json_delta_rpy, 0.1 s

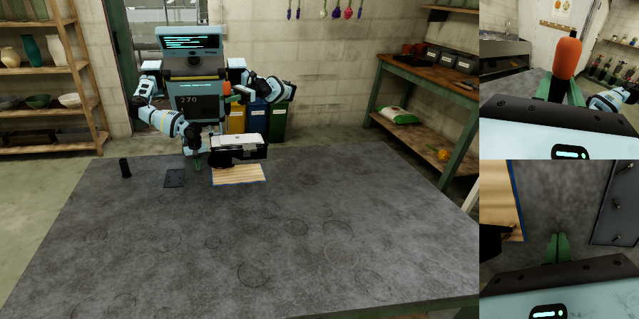R 542 -9 783, 0 2 -100, 28 -96 -2, 2. L 641 139 1180, 54 -84 0, -84 -54 1, 29. Base. Camera 1752 76 1593, -84 9 -54, 11 99 0

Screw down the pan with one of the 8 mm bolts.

{"right": {"position": {"x": 2.8, "y": -2.6, "z": 9.5}, "rotation": {"roll": 3.3, "pitch": -1.0, "yaw": 2.8}, "grip": 0.00}, "left": {"position": {"x": -4.5, "y": -18.5, "z": -3.8}, "rotation": {"roll": 0.0, "pitch": -0.2, "yaw": -2.3}, "grip": 0.00}}
